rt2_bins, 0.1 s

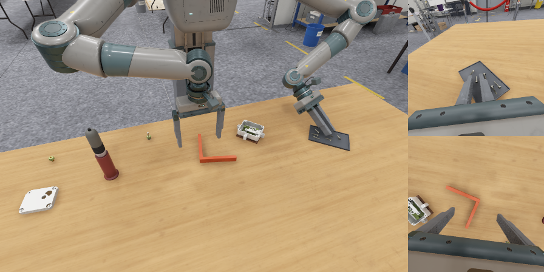R 535 -162 86, 0 0 -100, 0 -100 0, 128. L 595 366 23, 78 30 -54, 36 -93 0, 20. Base. Camera 1032 -314 589, -69 23 -69, 32 95 0

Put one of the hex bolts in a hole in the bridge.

0 128 128 128 128 128 128 0 128 128 127 128 128 128 216 128 128 128
